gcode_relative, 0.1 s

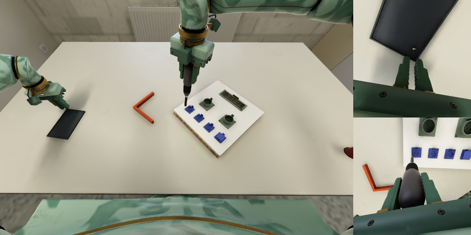R 515 -39 220, 0 0 -100, -57 -82 0, 34. L 533 528 34, 0 0 -100, -16 99 0, 11. Base. Head 0 58. Camera 171 0 515, 53 0 -85, 0 -100 0

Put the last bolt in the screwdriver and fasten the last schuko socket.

T1 G91 G1 X0.0 Y0.0 Z0.0 A0.0 B0.0 C0.0 S0.0
